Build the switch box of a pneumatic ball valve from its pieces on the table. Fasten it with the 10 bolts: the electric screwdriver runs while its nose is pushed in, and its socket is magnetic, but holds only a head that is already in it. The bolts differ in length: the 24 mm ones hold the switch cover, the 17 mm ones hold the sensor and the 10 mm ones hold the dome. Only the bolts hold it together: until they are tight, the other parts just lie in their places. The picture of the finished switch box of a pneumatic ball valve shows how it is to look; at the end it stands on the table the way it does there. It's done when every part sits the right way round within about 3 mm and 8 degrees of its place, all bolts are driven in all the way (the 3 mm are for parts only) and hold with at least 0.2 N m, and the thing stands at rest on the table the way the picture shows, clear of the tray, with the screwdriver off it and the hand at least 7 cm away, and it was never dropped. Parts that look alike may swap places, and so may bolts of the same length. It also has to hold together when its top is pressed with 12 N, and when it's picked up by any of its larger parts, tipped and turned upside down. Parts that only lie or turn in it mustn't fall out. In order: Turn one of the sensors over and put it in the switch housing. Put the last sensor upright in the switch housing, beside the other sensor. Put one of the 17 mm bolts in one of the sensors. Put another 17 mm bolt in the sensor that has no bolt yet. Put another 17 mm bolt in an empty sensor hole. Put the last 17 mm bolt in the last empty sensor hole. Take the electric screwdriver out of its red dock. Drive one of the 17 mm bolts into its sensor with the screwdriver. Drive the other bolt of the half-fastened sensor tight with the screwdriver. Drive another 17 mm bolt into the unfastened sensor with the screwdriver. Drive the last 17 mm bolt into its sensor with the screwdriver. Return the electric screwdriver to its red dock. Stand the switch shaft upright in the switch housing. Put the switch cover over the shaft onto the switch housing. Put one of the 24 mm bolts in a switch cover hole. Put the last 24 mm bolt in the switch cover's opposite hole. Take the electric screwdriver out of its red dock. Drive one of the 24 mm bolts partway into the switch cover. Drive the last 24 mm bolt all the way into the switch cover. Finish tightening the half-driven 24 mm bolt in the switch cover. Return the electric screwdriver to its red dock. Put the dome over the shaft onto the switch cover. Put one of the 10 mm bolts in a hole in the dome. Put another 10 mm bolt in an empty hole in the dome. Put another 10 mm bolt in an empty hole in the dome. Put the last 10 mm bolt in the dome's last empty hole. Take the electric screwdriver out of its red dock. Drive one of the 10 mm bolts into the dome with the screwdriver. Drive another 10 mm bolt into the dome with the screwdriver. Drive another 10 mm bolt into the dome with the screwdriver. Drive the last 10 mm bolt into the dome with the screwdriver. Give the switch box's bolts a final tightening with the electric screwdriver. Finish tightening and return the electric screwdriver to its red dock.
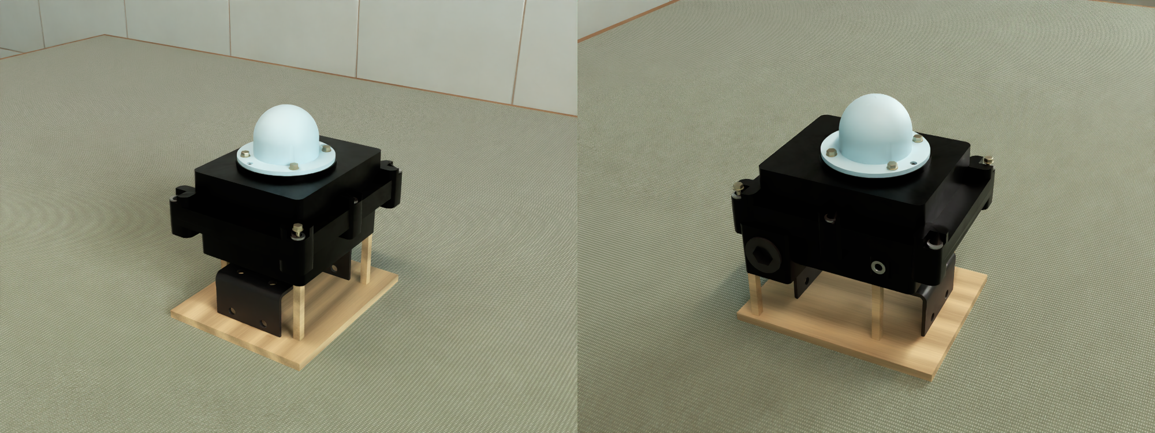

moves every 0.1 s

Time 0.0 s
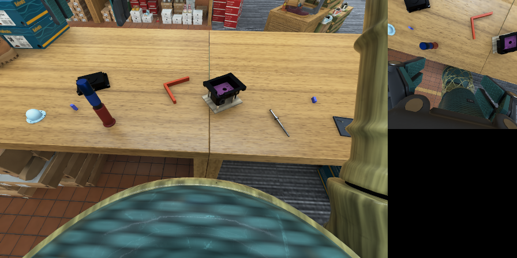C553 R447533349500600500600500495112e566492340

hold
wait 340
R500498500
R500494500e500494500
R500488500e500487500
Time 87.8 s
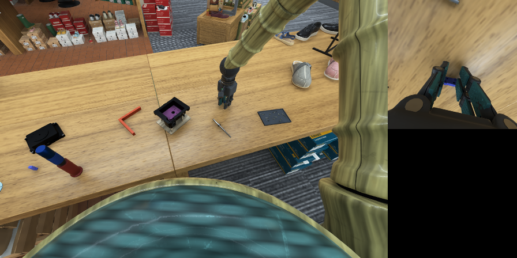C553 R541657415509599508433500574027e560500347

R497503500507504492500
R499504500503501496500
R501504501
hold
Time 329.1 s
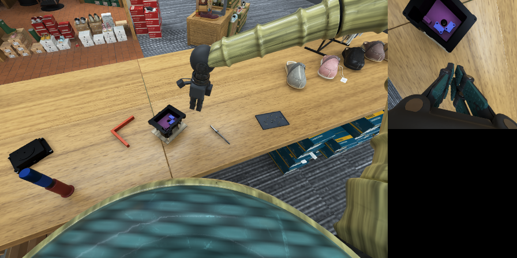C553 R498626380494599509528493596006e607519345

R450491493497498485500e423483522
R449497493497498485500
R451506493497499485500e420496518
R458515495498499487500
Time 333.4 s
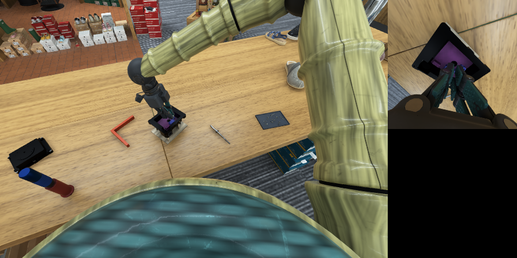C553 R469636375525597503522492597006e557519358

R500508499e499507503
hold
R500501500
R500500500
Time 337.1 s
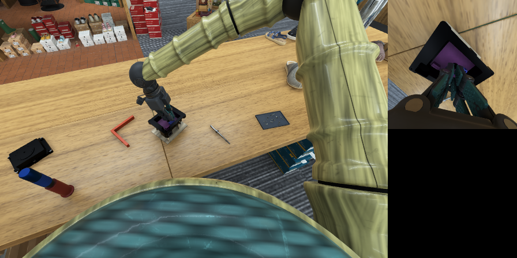C553 R469639375525597503522492597006e557521359

R500503499
R500502499
R501502499
hold
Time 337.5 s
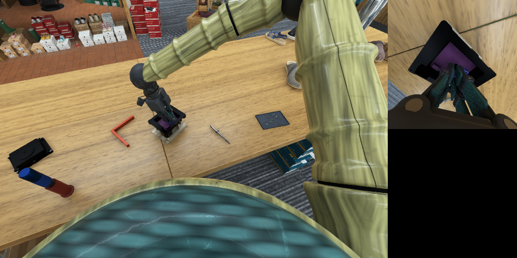C553 R469640374525597503522492597006e557521359

R500501500
R499501500
R500500500
hold
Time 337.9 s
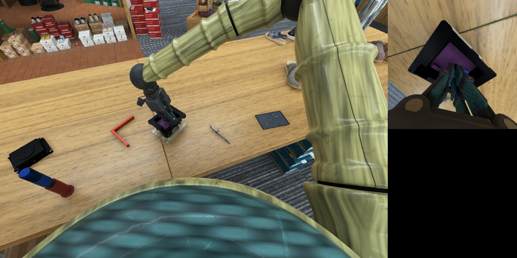C553 R469640374525597503522492597006e556522359

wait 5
R499500500
hold
hold
R499501500
hold
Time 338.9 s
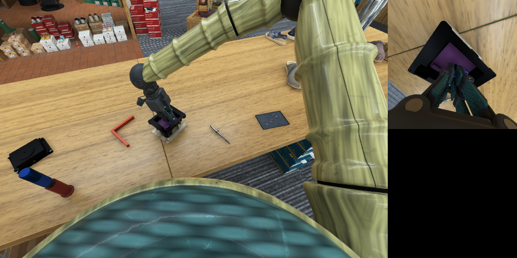C553 R469640375525597503522492597006e556522359

hold
R500501499500500500500
hold
R501500500
hold
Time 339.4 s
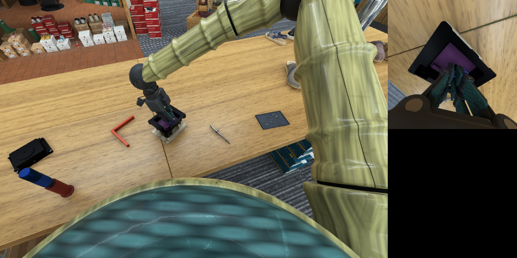C553 R469640374526597503522491597006e556521359

R501501501
R500501501
R499501501
hold
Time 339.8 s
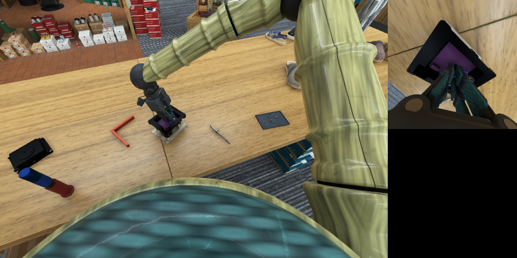C553 R469640375526597503522492597006e556522359

hold
R500500499
hold
hold
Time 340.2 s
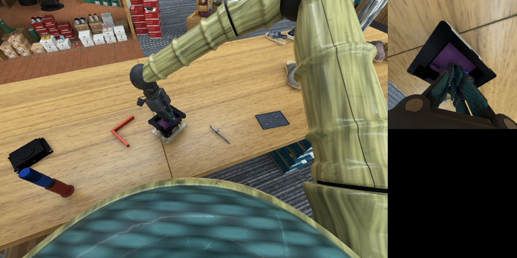C553 R469640375526597503522492597006e556522359

hold
hold
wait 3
R500501500
R500502500
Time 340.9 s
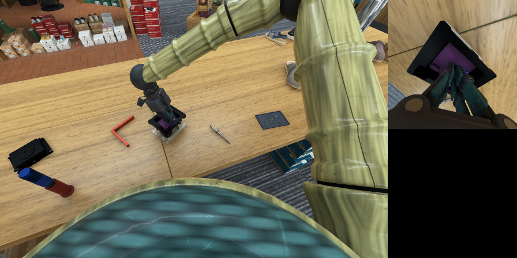C553 R469640375526597503522491597006e556522359

hold
hold
hold
hold
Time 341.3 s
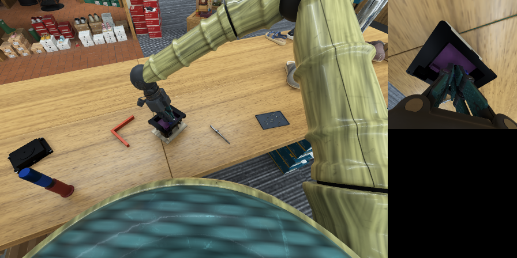C553 R469641375526597503522492597006e556522359

hold
R500500500500500500504
hold
hold
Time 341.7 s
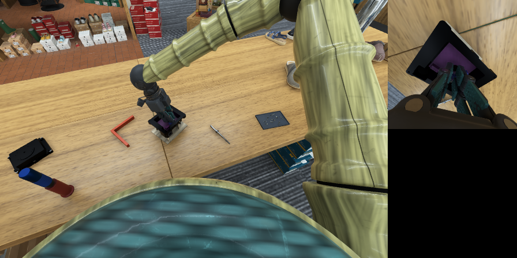C553 R469641375526597503522492597010e556522359

hold
R500498500
R500492500
R499485500
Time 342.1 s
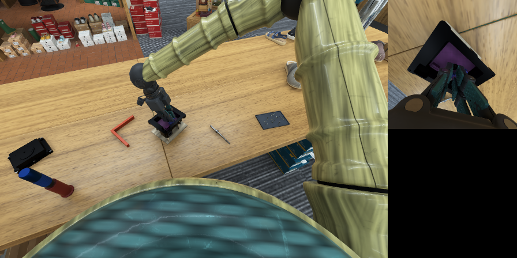C553 R469639375525597503522492597010e556521358

R496481500
R494482500e500493497
R493487501
R494492502
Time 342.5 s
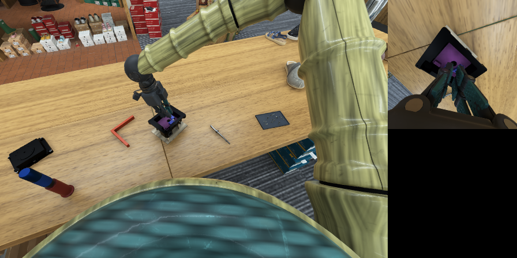C553 R467632375525597503522492597010e556518357

hold
R499499500
hold
hold
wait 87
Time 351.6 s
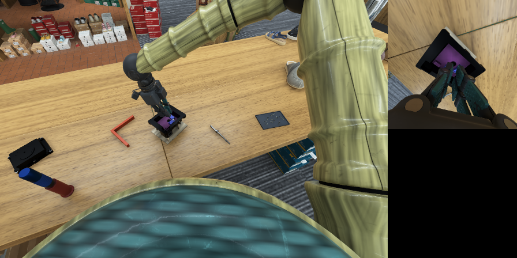C553 R466632375526597503522492597010e555517357

R501499500500500500505
R511497499500497502500
R523494499501494505500e535496496
R537492499501490508497
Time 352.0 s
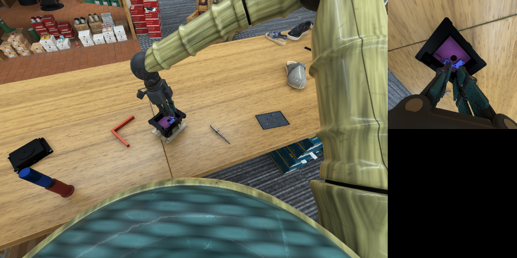C553 R471630375522597504518492598015e563516356

R547493500500488510500e570499489
R551495500500487510500e578505485
R553498501499486511500
R553501500498486511500e579516478
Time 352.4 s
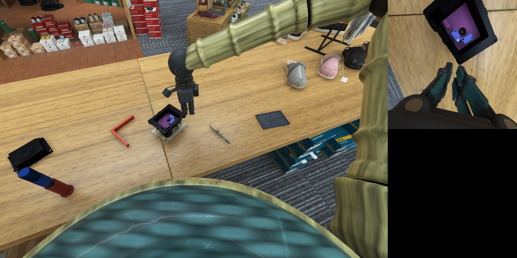C553 R495628375503600507497493600012e595517349

R553504499498487510500
R552506499498487510500e573525471
R552506500497487510500
R553505502497486510500e567532464
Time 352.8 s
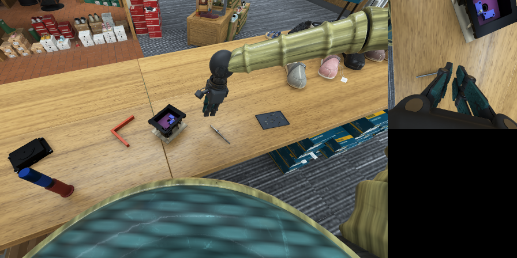C553 R515630375489599503480494598012e627527337

R553505503496486509500
R553506503496487509500e553533462
R552506503495487509500
R553507502495486509500e540531463
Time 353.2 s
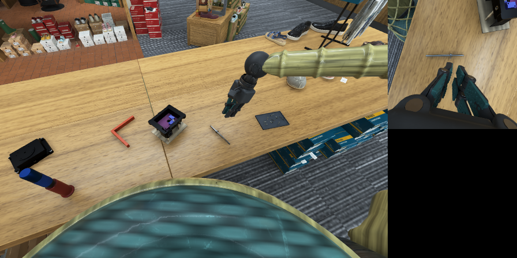C553 R538633376475597494462496592012e651542320

R553507503495486508500
R552507503494486508500
R551507504493486508500e520522477
R551507504493486507500
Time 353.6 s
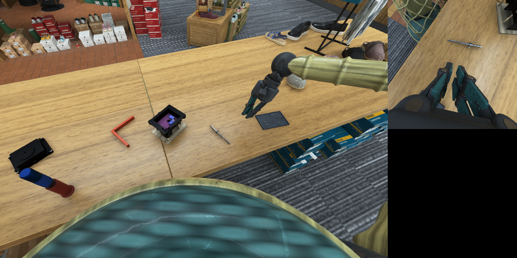C553 R561636378465591479444497583012e663553307

R552507504493486507500
R551507504492486507500e506515492
R551508505492486506500
R551509505492486505500
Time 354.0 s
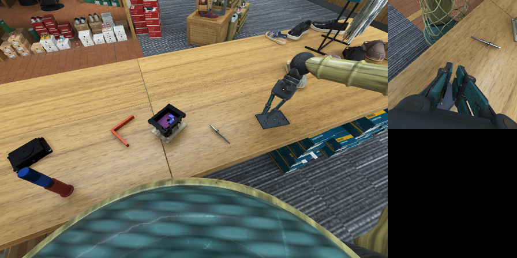C553 R584638380461584462428498570012e667558302

R551509505491486505500
R546514504491486504500e494512512
R538517505493488503500
R523519503495492501500
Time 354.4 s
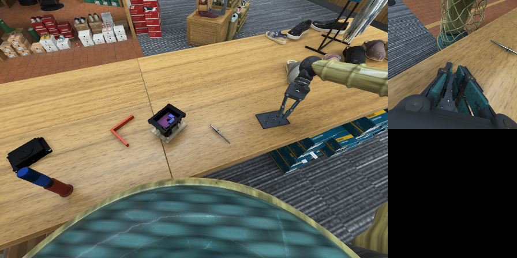C553 R606644381463575444416499554012e665562305

R508516501
R500510500500499499500
hold
hold
hold
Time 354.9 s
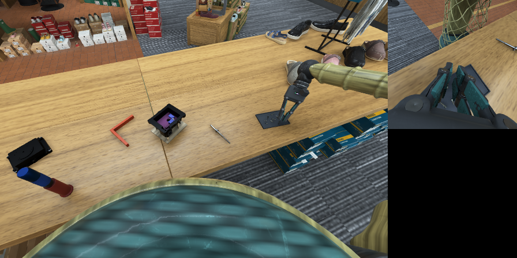C553 R607648382465574443415500553012e664564308

hold
hold
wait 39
R500501501497500501500
R501503503492500505500
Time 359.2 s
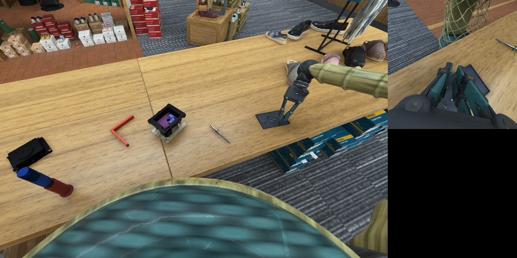C553 R607648382464573442415500553012e663564309

R502505505488500507500
R503505505486500508500
R502505504487500508500
R502506503488500508500
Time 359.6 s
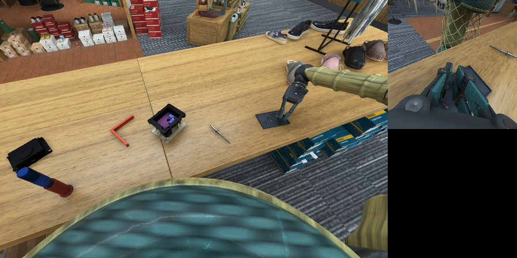C553 R608650384457556430415500553012e658569317

R502507502491499505500
R501507501496499502500
R499505500
hold
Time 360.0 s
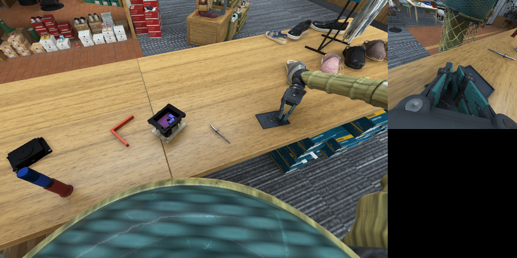C553 R609653385455548425415500552012e654573321

R500500500
hold
hold
hold
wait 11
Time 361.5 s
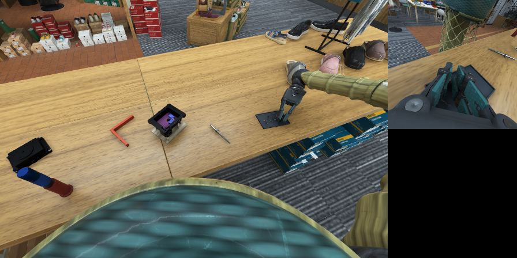C553 R609653385455549425415500552012e655573321

R499500500500500500495
hold
hold
hold
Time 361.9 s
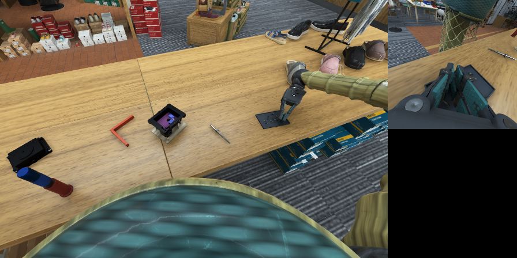C553 R609654385455548425415500552006e654573321

R499498499500500500497
R500494499
R500491500
R499490500
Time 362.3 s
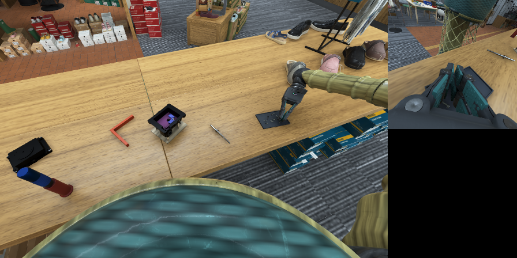C553 R609651385455548425415500552006e655572321

R499493500
hold
R500499500
hold
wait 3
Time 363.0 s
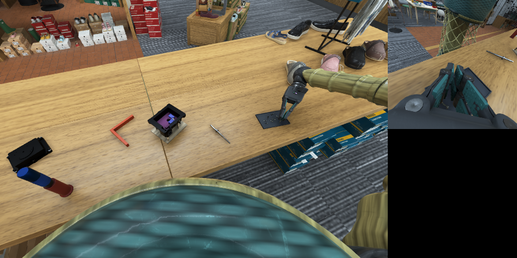C553 R609650385455548425415500552006e655571320

hold
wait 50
R494498499501502499500
R484495497504506498500
R472492496507511496500e515492480
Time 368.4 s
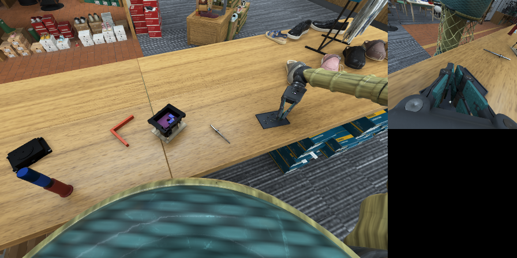C553 R604649384452552430418500557006e657570318

R461490495509515494500
R453488495510517492500
R451485496510519491500
R450484497510519491500e513485478
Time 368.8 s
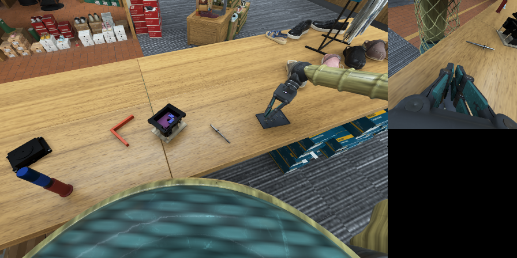C553 R585644382444567451434500575006e663563309

R450485497509519490500
R449486496509519490500
R447485495508519490500
R447485495507518489500e495478502
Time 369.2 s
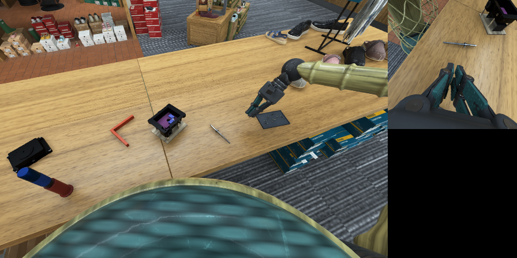C553 R563638380446581475457499590006e665556304

R448487496506518489500
R449489497506518489500
R449489497505517488500e474461526
R449489497504517488500
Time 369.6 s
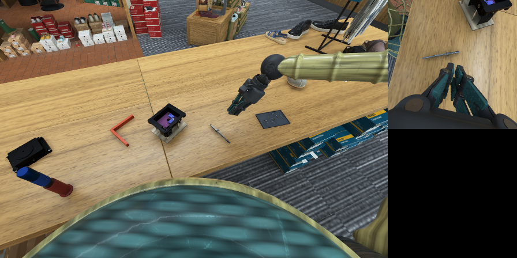C553 R544634379456590493478497597006e657542312

R449488499503517488500e455452535
R450488499502517487500
R452489499502516487500e439450535
R452490499501516488500e437460534
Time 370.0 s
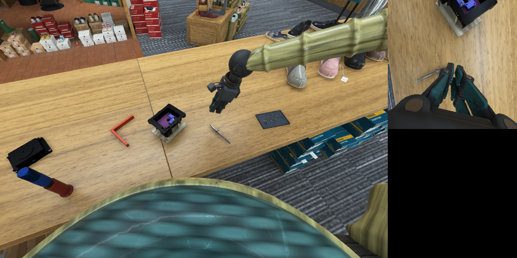C553 R520629379476597506505495600006e634521327

R452491500500516488500e434468532
R452491501499516488500
R450490501499517488500e422470525
R449489502498517487500
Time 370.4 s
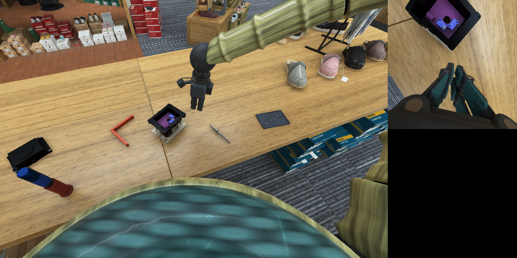C553 R502625379493599508525494597006e603506340

R450491502497517487500e420482519
R450494503496517488500
R450500504495517488500e424501517
R451507504495516488500
